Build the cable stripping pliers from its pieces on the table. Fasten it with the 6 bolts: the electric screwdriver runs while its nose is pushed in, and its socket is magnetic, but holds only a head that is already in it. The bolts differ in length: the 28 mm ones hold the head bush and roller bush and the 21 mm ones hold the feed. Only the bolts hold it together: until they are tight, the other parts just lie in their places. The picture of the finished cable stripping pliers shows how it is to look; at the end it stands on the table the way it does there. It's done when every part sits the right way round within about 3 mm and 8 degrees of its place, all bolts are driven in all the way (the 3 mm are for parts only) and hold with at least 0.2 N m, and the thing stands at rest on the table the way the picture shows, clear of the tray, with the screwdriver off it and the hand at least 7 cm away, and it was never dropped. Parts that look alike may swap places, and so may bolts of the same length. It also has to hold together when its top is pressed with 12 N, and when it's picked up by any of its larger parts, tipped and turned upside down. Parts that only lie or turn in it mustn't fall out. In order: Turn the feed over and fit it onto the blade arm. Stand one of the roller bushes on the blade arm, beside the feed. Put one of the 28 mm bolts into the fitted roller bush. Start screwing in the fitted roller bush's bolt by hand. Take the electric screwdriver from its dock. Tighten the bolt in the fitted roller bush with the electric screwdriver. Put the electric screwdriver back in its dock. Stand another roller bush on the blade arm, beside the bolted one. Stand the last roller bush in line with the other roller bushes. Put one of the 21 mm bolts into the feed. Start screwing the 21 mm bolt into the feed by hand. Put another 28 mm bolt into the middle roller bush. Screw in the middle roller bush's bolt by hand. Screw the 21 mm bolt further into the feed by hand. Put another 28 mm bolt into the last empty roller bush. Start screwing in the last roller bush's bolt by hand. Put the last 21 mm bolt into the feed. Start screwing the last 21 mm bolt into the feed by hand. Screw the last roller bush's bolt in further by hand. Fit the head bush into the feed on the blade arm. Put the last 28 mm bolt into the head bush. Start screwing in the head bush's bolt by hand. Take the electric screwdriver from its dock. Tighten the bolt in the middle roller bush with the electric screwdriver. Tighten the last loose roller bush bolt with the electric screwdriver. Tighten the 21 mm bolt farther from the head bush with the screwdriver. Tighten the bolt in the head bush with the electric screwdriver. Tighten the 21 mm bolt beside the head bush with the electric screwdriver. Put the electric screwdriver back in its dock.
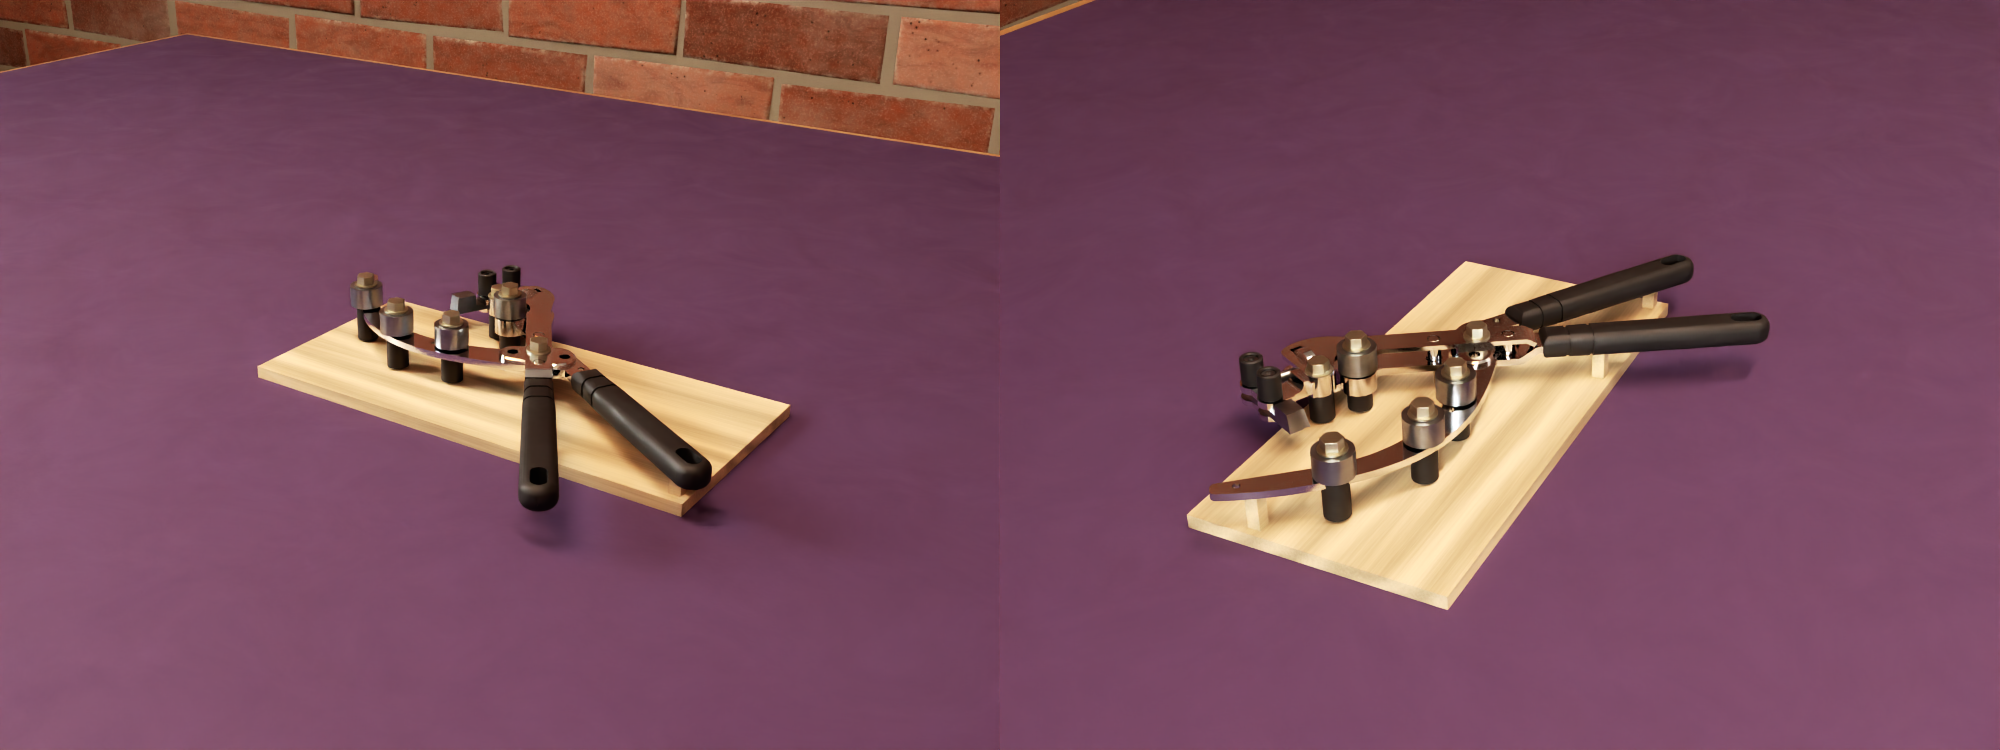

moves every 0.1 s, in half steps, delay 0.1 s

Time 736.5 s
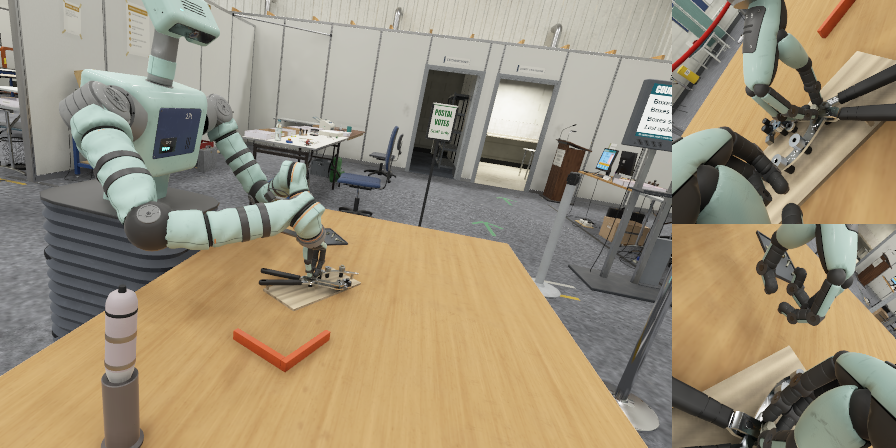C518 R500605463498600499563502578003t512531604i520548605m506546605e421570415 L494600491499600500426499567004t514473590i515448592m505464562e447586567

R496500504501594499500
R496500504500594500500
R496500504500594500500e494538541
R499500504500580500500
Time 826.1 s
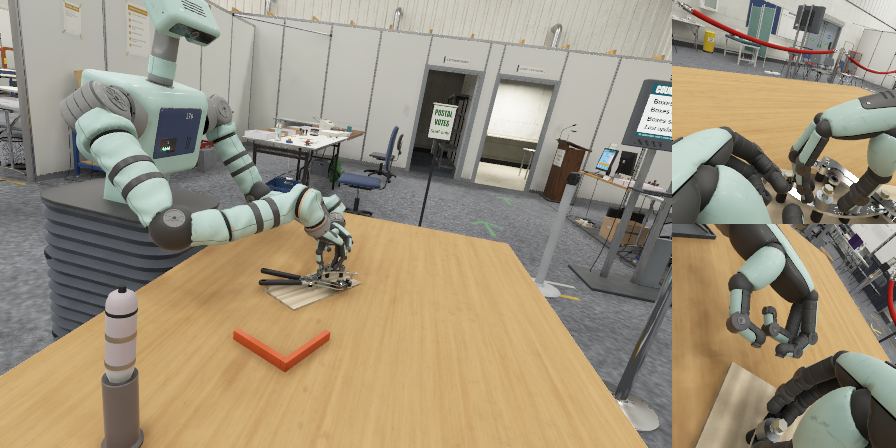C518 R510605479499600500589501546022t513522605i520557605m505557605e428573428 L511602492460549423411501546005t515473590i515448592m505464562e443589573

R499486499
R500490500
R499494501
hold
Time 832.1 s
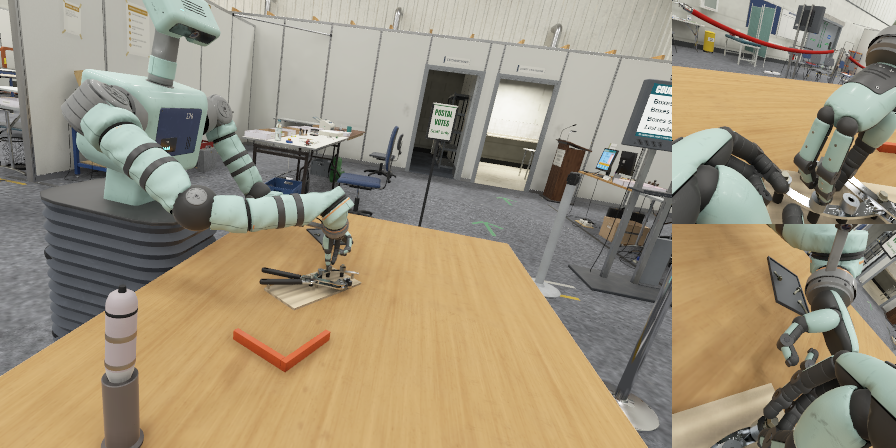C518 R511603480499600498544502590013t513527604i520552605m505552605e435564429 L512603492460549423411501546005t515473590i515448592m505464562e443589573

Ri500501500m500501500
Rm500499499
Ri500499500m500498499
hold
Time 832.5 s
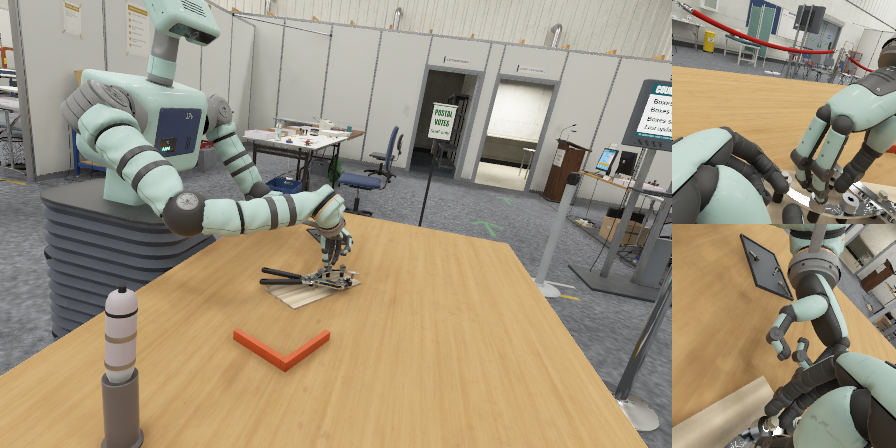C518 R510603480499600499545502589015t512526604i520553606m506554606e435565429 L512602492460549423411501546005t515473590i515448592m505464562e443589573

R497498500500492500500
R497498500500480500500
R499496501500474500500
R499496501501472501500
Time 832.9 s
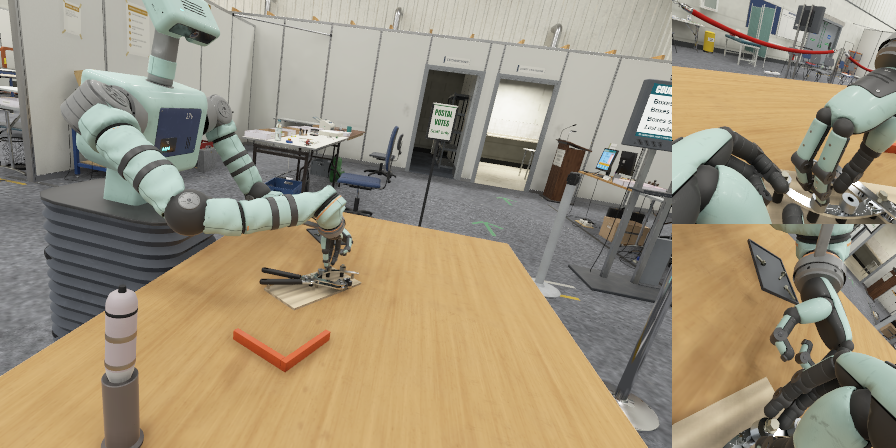C518 R510603480499600499536502593014t512526604i520553606m506553605e437563430 L511602492460549423411501546005t515473590i515448592m505464562e443589573

R499496501500472500500
R499496501500472500500
R497496500500472500500
R497498500500472500500
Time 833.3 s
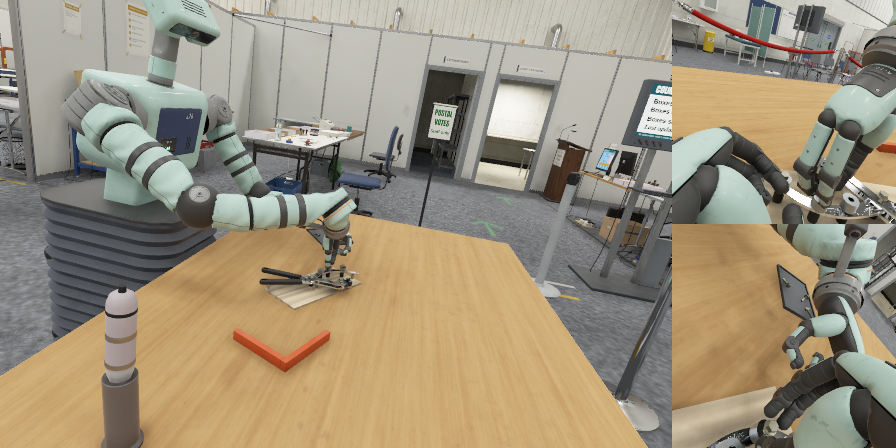C518 R511603480499600499518501598014t512526604i520553606m506553605e440561434 L511602492460549423411501546005t515473590i515448592m505464562e443589573

R499498501500468500500
R499496501500464500500
R497496500500472500500
hold
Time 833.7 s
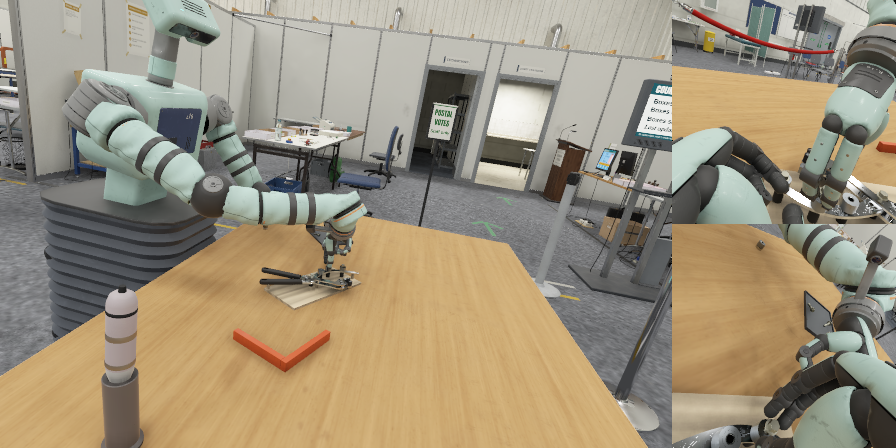C518 R511603480499600499490500599014t512526604i520553606m506553605e445555442 L511602492460549423411501546005t515473590i515448592m505464562e443589573

R496498499
hold
R497496497
hold
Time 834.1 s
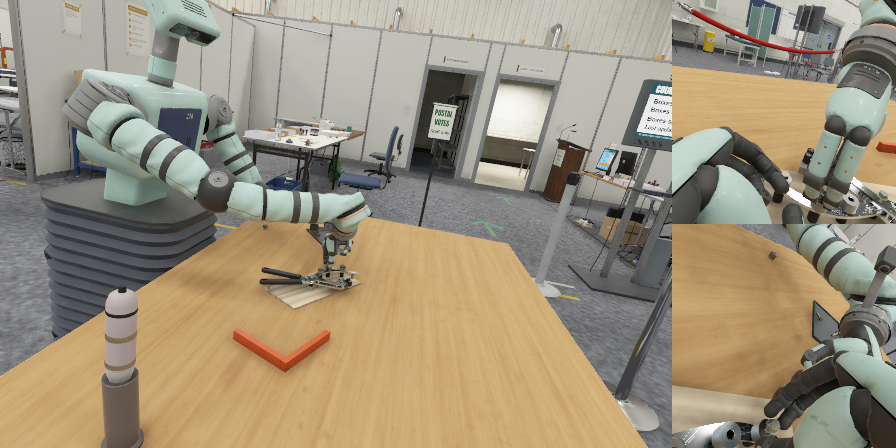C518 R511604480499600499487501599014t512526604i520553606m506553605e445555442 L511602492460549423411501546005t515473590i515448592m505464562e443589573

hold
hold
hold
Rt500502501i500495500m500496500
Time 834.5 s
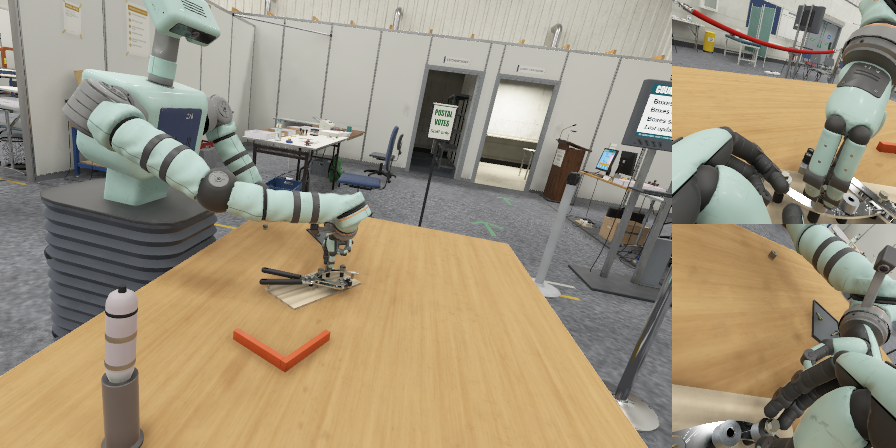C518 R511603480499600499488501599014t512526604i520553606m506553605e445555442 L511602492460549423411501546005t515473590i515448592m505464562e443589573

Rt500504501i500494500m500495500
Rt500504500m500495500
Ri499497499m500498499
R496498502499504499500t501505498i499496499m499497499
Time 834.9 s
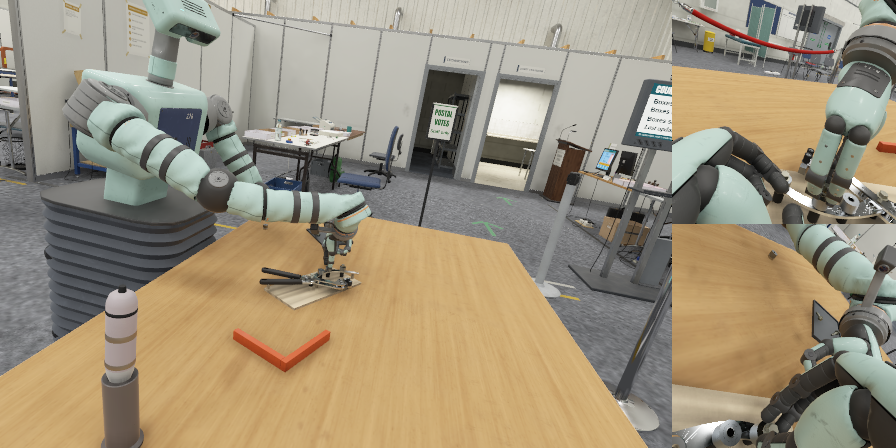C518 R511603480499600499488501599006t512529605i520547606m506549605e445555442 L511602492460549423411501546005t515473590i515448592m505464562e443589573

R496496502500522500500i499497499
R496496499500544500500
R497496497500568500500
R496496499500586500500t500504499
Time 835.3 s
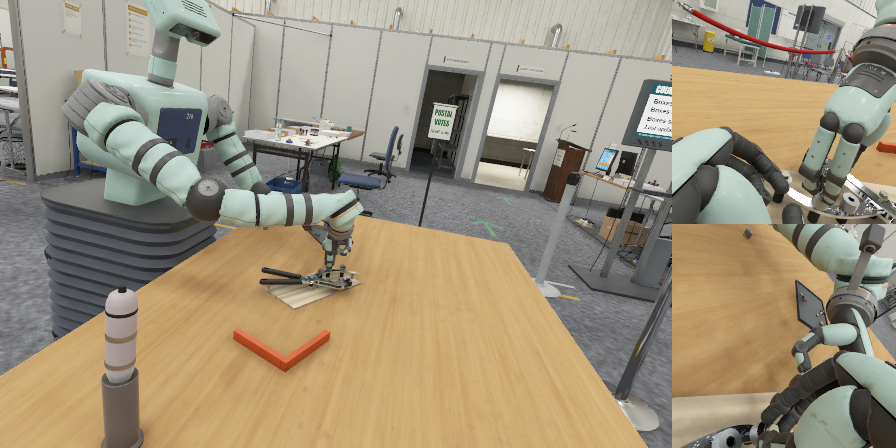C518 R511603480499600498520502598005t513530604i520547606m505548605e439561433 L511602492460549423411501546005t515473590i515448592m505464562e443589573

R494498500500592500500e454540455
R496498502501594499500
R497496503501594499500
R497496503501594499500e482526508
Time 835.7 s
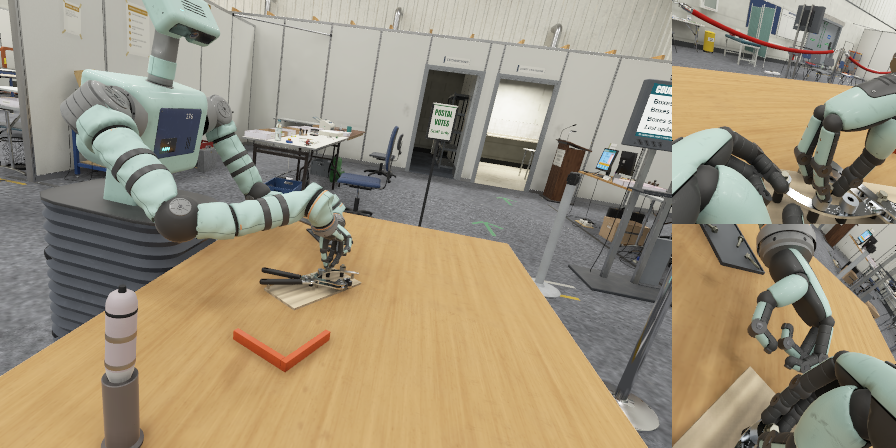C518 R510603479498600499574502567005t512530604i520547605m505548605e432567426 L511602492460549423411501546005t515473590i515448592m505464562e443589573

R499498501500594500500
R499498501500594500500
R499498501499596499500
R497498503499590499500
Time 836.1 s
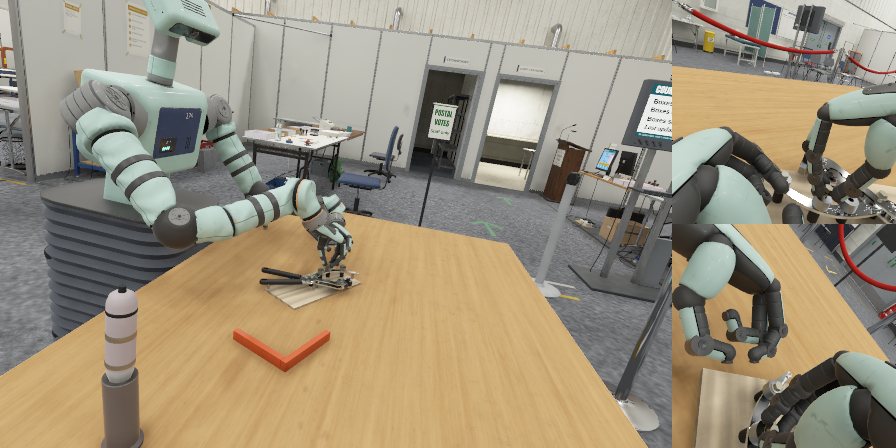C518 R510603479498600502600502492004t512530604i520546605m505547605e430574434 L511602492460549423411501546005t515473590i515448592m505464562e443589573

R497498503497572500500
R497498503497552500500e512504552
R496498502497526500500
hold
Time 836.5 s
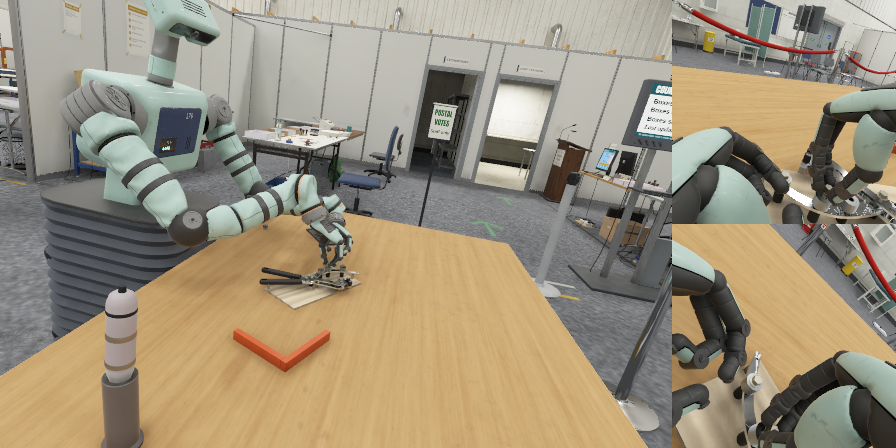C518 R509603479500600502589501454004t512531604i520546605m505547605e431577445 L511602493460549423411501546005t515473590i515448592m505464562e443589573

hold
hold
hold
Rt500502500i500499500m500499500
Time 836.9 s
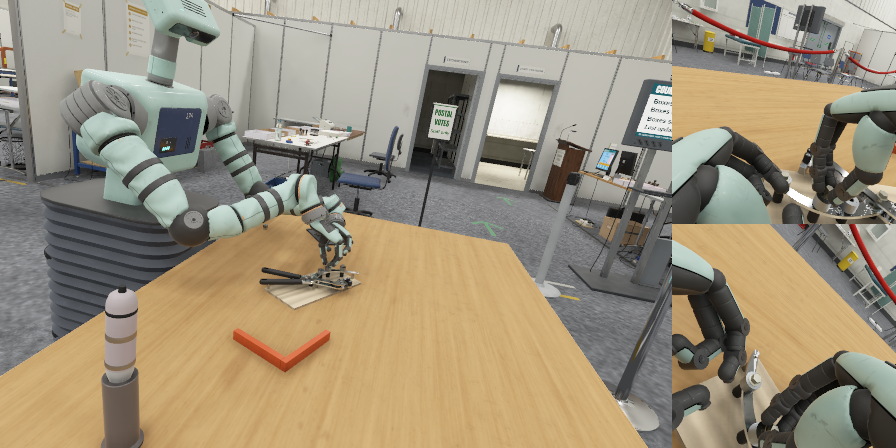C518 R509603479499600501589501454004t512531604i520546605m505547605e431577445 L511602492460549423411501546005t515473590i515448592m505464562e443589573

Rt500501500i500499500m500499500
Rt500499500i500501500m500501500
Rt500498500i500502500m500502500
Rt500497500i500503500m500503500
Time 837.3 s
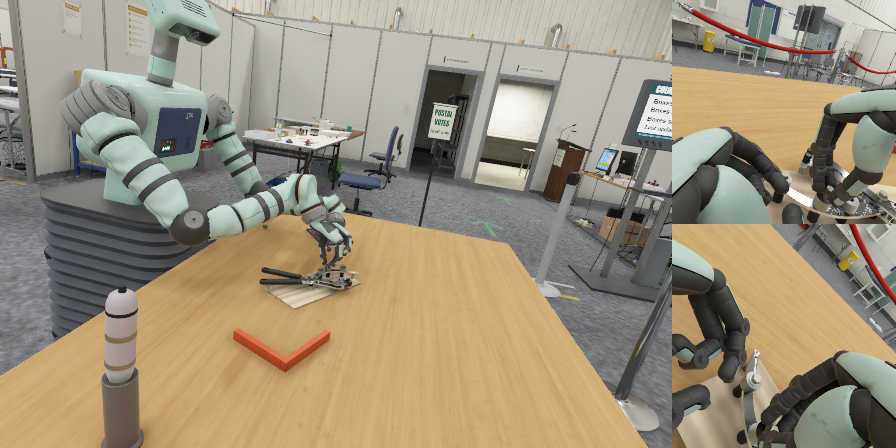C518 R509603479499600501589501454006t512529604i520547605m505548605e431577445 L511602492460549423411501546005t515473590i515448592m505464562e443589573

Ri500503500m500503500
hold
Ri500503500m500502500
Rt501500500i500503500
hold
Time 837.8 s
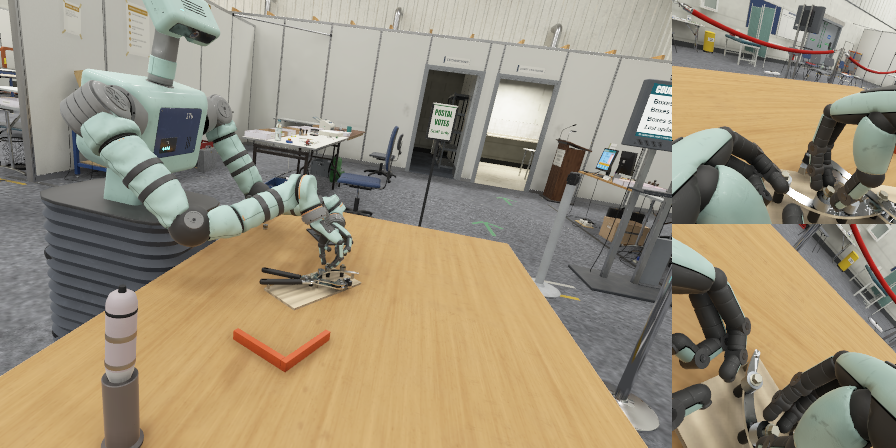C518 R509603479499600501589501454011t512527604i520550605m505551605e431577445 L511602492460549423411501546005t515473590i515448592m505464562e443589573

R500498500500492500500t501499500
R499498499500474500500
R497496497500450500500
R497498497500424500500
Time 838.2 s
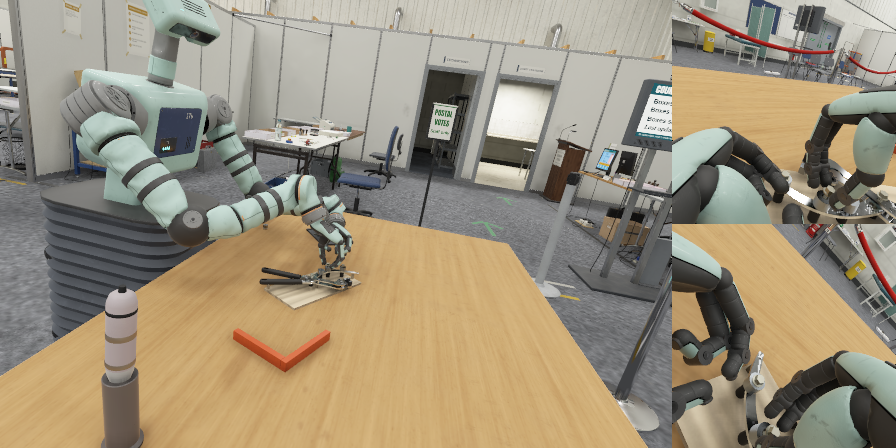C518 R509604479499600501594501467013t513526604i520552605m505552605e430576439 L511602493460549423411501546005t515473590i515448592m505464562e443589573

R499498499501410501500
R499496499501406501500
R499494499503404500500
R500494497503404500500
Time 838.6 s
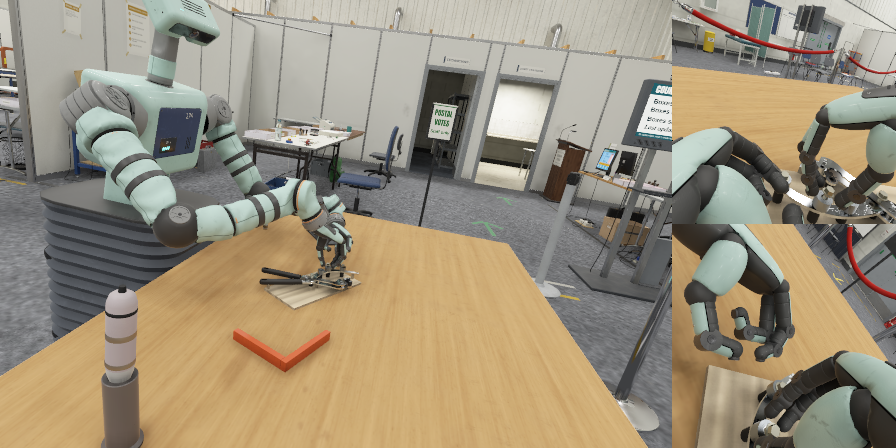C518 R510604479498600499597502525013t513526604i520552605m505552605e430571428 L511602492460549423411501546005t515473590i515448592m505464562e443589573

R500496497503406500500
R500496500501406501500
R500494500501406501500
R500494500503406500500
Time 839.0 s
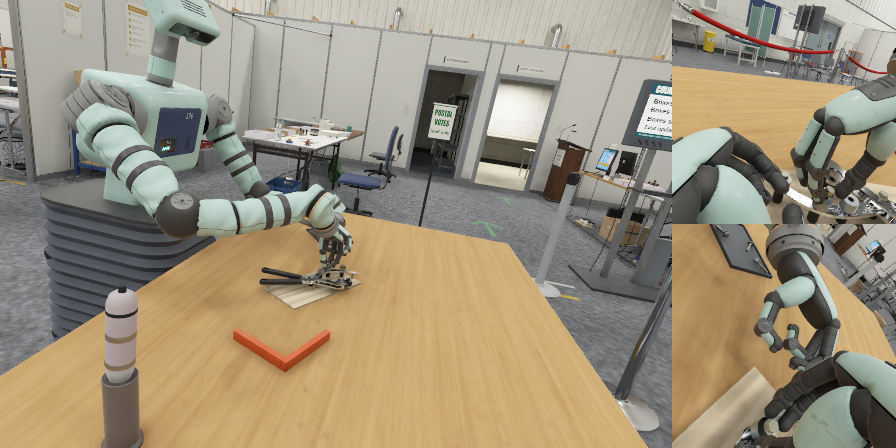C518 R510604479498600498548502588013t513526604i520552605m505552605e437562428 L511602492460549423411501546005t515473590i515448592m505464562e443589573

R499494504503414500500
R497494503500432500500
R497496500499456499500
R497496500
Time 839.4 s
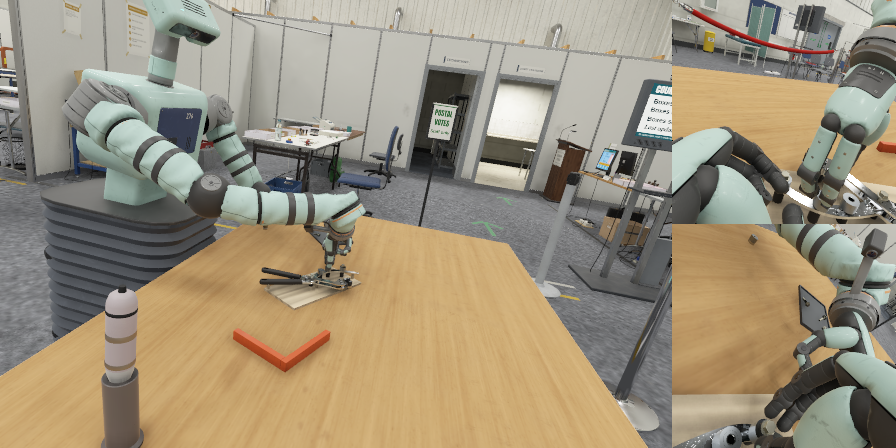C518 R511604480499600499492501600013t513526604i520552605m505552605e445554441 L512602492460549423411501546005t515473590i515448592m505464562e443589573

R497496500499496501500
hold
Rt500505500i500495500m501495500
hold
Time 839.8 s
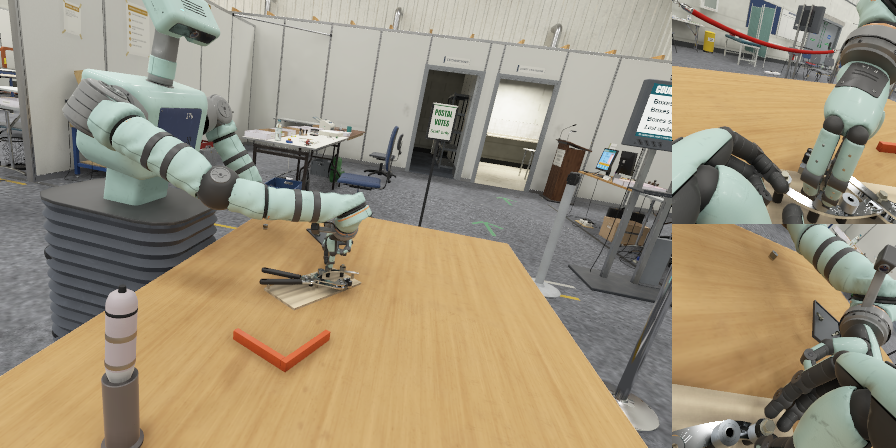C518 R511603480499600499487501599013t513526604i520552605m505552605e446553442 L511602492460549423411501546005t515473590i515448592m505464562e443589573

Rt500505500i500495500
Rt500503499i500498499m500500499
R496496499500510500500t501503499
R494496500500528500500t501505499i499496499m499498500
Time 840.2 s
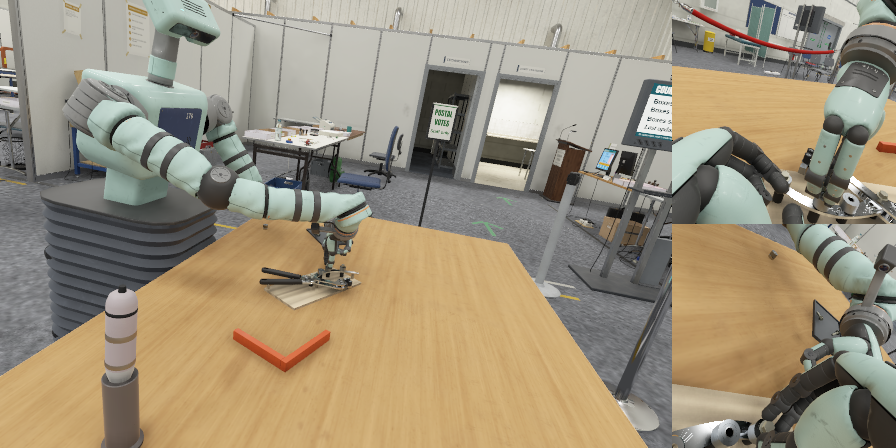C518 R511603480499600499488501599006t512530605i520549606m506548605e445554441 L511602492460549423411501546005t515473590i515448592m505464562e443589573

R494496500499552499500
R496496499499574499500m500498500
R496498499501588499500
R497498500501594499500e459532453
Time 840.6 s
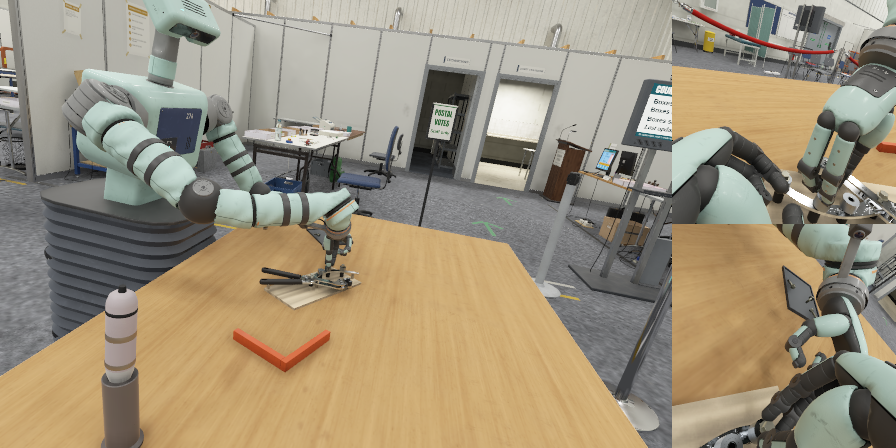C518 R511603480499600498525503597004t512531605i520549606m505546605e439560431 L511602492460549423411501546005t515473590i515448592m505464562e443589573

R497498500501594499500
R497498503501594499500
R497498503501594499500e486526512
R497498503500594500500
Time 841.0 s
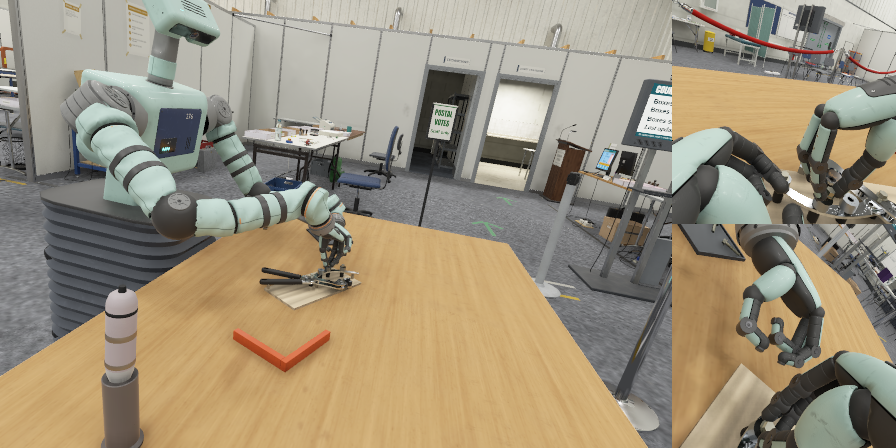C518 R510603479498600500588502548004t512531605i520548606m505546605e431567424 L511602492460549423411501546005t515473590i515448592m505464562e443589573

R499498501500594500500
R499500501499594499500t502503499
R499498501497586500500
R496498502497568500500
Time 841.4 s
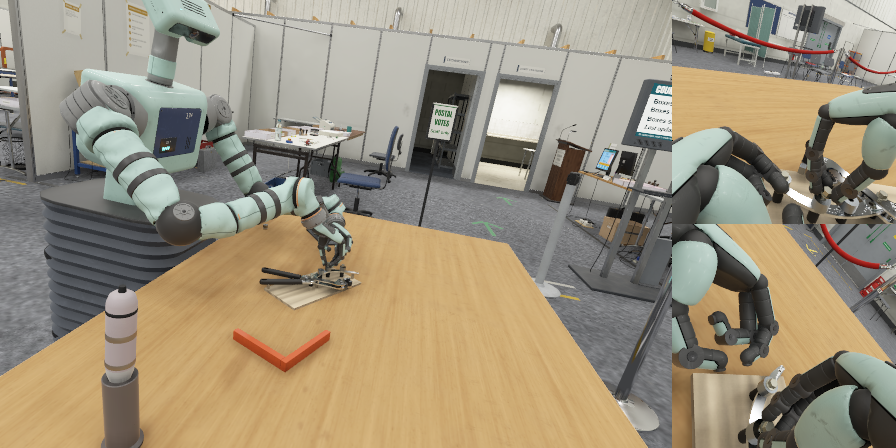C518 R509603479499600502598502479004t512531605i520548606m505546605e432573436 L511602492460549423411501546005t515473590i515448592m505464562e443589573

R496500502497544500500t502504499
R497500500497520500500t501504499
hold
hold
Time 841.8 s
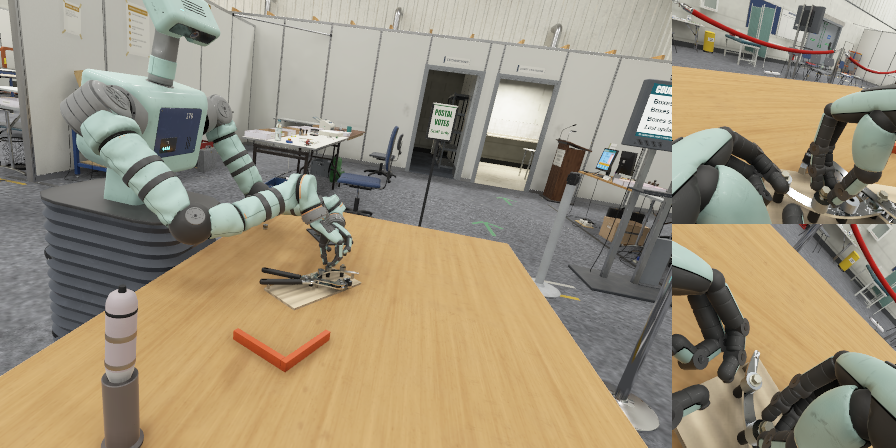C518 R509603479499600502589501454004t513530605i520548606m505546605e432575442 L511602493460549423411501546005t515473590i515448592m505464562e443589573

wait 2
Rt500501500i500499500
Rt500499500i500501500
Ri500501500m500501500
Rt500498500i500502500m500503500
Rt500498500i500502500m500504500
Rt501497500i500503500m500504500
